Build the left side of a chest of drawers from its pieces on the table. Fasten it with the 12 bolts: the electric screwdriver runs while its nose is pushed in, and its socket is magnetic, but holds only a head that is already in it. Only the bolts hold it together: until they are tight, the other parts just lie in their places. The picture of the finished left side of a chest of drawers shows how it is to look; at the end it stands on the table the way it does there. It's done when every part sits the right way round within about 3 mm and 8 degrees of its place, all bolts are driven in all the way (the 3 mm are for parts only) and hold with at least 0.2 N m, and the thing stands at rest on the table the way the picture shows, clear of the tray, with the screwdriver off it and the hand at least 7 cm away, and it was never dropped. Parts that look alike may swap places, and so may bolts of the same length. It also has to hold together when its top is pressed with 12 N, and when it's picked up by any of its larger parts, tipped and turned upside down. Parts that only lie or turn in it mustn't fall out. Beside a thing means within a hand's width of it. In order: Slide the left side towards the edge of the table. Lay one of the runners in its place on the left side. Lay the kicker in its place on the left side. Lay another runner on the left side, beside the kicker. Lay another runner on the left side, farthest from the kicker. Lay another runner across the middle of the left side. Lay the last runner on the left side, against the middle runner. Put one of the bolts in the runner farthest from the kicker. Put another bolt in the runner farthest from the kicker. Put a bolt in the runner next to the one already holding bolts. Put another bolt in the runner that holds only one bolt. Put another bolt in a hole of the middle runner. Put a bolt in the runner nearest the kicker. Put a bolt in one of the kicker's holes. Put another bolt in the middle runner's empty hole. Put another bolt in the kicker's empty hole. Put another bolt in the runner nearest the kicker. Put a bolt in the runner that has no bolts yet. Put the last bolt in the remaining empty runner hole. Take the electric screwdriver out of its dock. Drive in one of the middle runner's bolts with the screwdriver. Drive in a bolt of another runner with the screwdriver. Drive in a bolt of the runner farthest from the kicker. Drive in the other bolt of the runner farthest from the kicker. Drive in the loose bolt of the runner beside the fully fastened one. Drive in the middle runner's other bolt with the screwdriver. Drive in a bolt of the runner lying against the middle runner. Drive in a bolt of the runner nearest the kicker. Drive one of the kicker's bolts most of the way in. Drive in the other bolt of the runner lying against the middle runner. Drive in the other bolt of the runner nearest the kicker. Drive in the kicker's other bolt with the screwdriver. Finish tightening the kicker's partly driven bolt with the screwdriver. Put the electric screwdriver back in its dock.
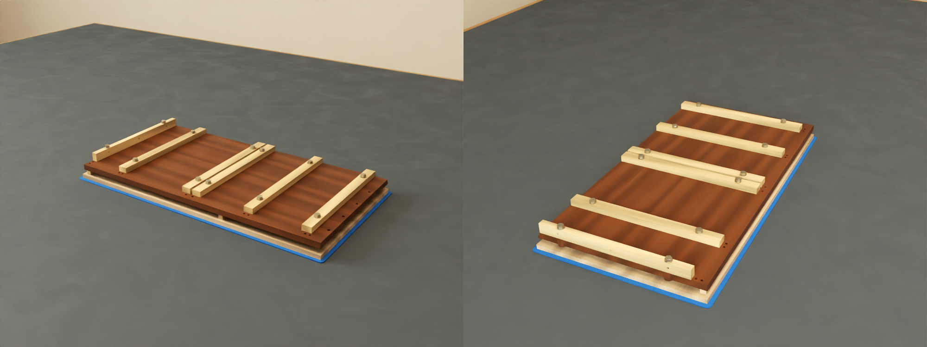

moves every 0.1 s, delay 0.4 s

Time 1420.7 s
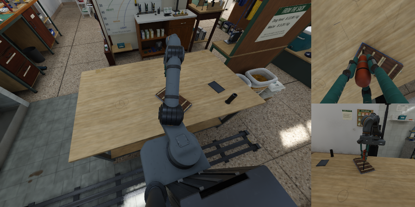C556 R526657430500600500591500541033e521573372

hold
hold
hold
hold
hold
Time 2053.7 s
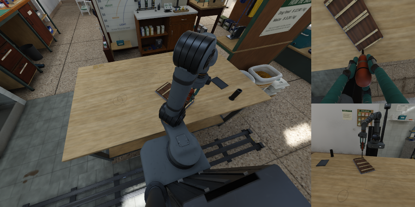C556 R555640359500600500563500578033e523539318

R505471500500501500500
R510466502500503500500
R513465502500506500500
R517467502500508500500
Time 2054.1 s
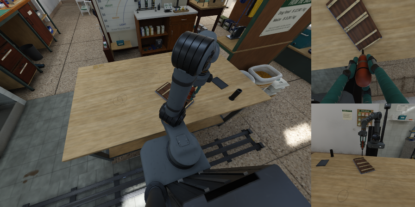C556 R556634359500600501563499578033e522538315

R517473501500508501500
R515480501499508501500
R512487502500507500500
R507494501500505499500
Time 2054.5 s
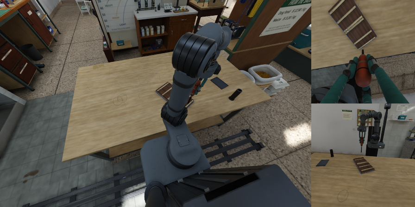C556 R561619360501600501568499573033e523538314

hold
R500499500500500500500
hold
R500499500
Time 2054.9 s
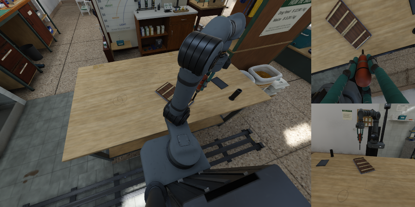C556 R566613360500600500576500565033e527538316

hold
hold
hold
hold
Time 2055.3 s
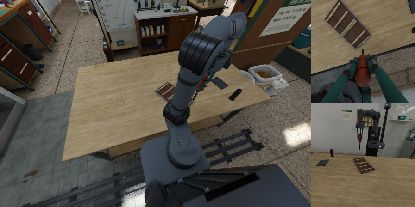C556 R566613360500600500575500566033e527538316

B500499500
B500493500
B500484500
B500474500
B500464500
B501456500
B501449500
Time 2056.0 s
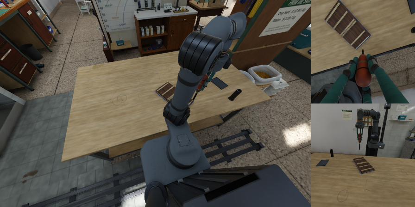C556 R566613360501600500575499566033e527538316

B500443500
B500438501
B500434501
B500431500
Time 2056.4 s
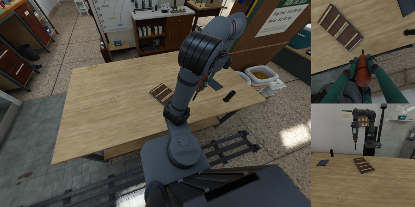C556 R566613360500600500575500566033e527538316

B500430500
B500430500
B500433500
B500435500
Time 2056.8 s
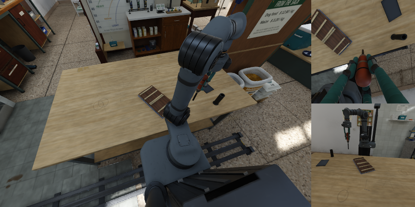C556 R566613360500600500575500566033e523538315

B500439500
B500445500
B501452500
B501459501
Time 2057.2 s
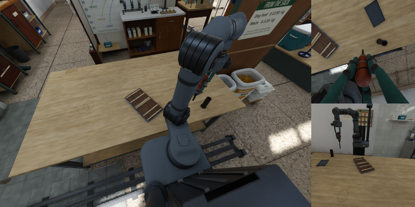C556 R566613360500600500575500566033e527538316

B499467501
B499477500
B501486500
hold
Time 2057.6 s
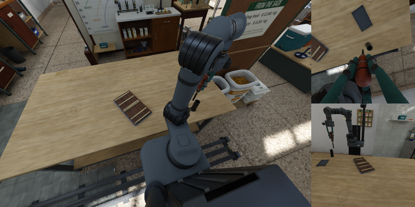C556 R566613360500600500575500566033e527538316

hold
hold
hold
hold
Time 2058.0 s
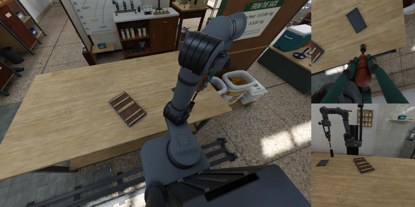C556 R566613360500600500575500566033e526538316

hold
hold
hold
hold
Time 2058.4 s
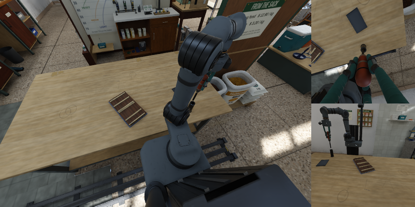C556 R566613360500600500575500566033e527538316

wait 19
R500500500
R500504498
R500510497
R501516497
R501522498
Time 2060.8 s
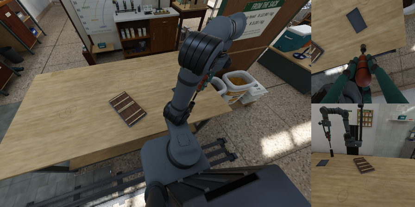C556 R566613360500600500575500566033e527538316

R501526498
R500528498
R499528499
R499529499
